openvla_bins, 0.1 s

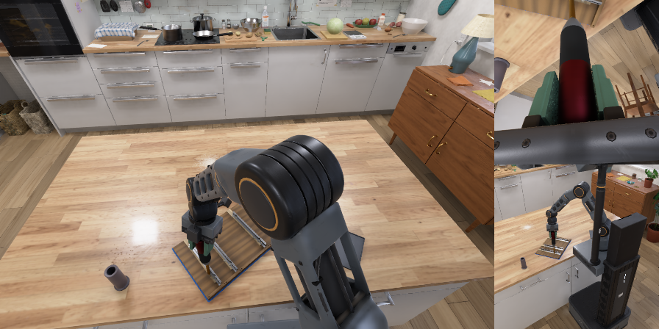R -127 226 672, -11 87 48, 91 28 -29, 34. Base. Camera 829, 0 -73 -68

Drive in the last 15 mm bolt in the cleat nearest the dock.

128 128 128 128 128 128 0 128 128 128
